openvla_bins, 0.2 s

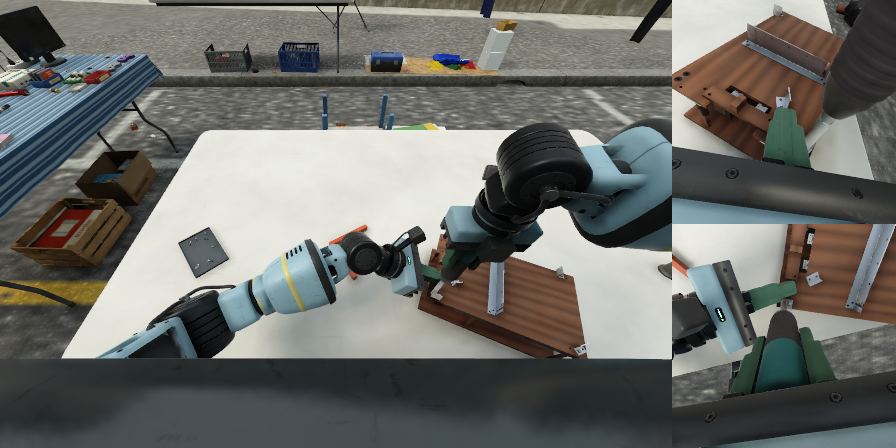R 219 67 423, 1 62 79, 100 3 -3, 33. L 232 120 538, 90 31 32, -5 78 -62, 0. Base. Camera 608, 0 -62 -78

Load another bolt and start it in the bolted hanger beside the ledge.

128 128 128 128 128 128 1 128 128 128 128 128 128 0 128 128 128
